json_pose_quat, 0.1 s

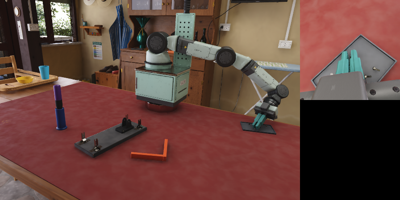R 14 533 782, 74 -28 -61, -35 -94 1, 6. Camera 1125 572 1240, -82 -47 -33, -51 86 2
{"arm": {"position": [0.014, 0.533, 0.782], "rotation": [0.081, 0.884, -0.156, 0.433], "gripper": 0.006}}

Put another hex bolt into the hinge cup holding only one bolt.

{"arm": {"position": [0.010, 0.535, 0.795], "rotation": [0.078, 0.886, -0.153, 0.430], "gripper": 0.000}}
